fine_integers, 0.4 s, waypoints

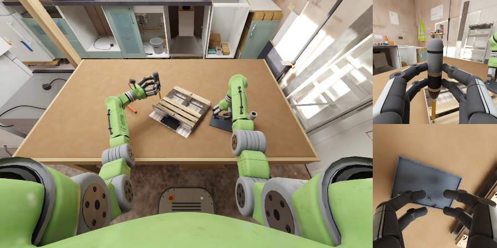R 570 -217 792, -10 13 -99, 3 99 13, 30, tips 18 -23 130, 18 23 131, -18 23 131, -18 -23 131. L 706 176 953, 64 -77 1, -77 -64 0, 22, tips 18 19 145, 18 -19 146, -18 -19 146, -18 19 146. Base. Head 0 58. Camera 104 1 1464, 53 0 -85, 0 -100 0
57047,-21735,79216,-341,-30355,-1979,2990,1842,-2289,13044,1842,2301,13058,-1842,2318,13061,-1842,-2260,13064,70570,17612,95255,16883,-7917,17155,2203,1817,1929,14498,1842,-1874,14556,-1842,-1900,14558,-1842,1941,14586,0,0,0,-3,10105

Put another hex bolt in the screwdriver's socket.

57585,-21919,78948,-11003,-28331,-1045,2981,1842,-2332,13067,1842,2338,13123,-1842,2302,13107,-1842,-2348,13096,70558,17599,95318,16795,-7991,17073,748,1819,-877,13101,1942,2313,11953,-1742,2336,12144,-1742,-2521,11604,-61,36,9,70,10122
